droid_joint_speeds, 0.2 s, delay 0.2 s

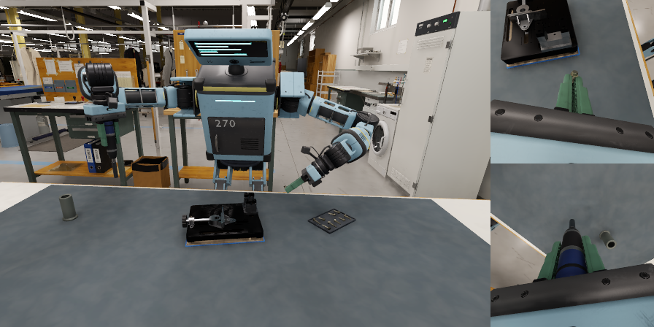R joints 116 59 -71 95 91 -109 -24, 510 -379 1041, 0 0 -100, 86 -51 0, 31. L joints 69 69 -62 110 -63 51 -86, 434 225 857, 5 -78 -63, -96 13 -24, 4. Torso joints 411. Base. Camera 1337 122 1271, -94 -6 -33, -7 100 1

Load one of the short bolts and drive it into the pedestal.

[0.24, -0.37, -0.18, 0.24, 0.22, 0.08, 0.65, 1.00, -0.47, -0.40, 0.23, -0.08, 0.79, -0.22, -0.33, 1.00, -0.013, 0.000, 0.000, 0.00]
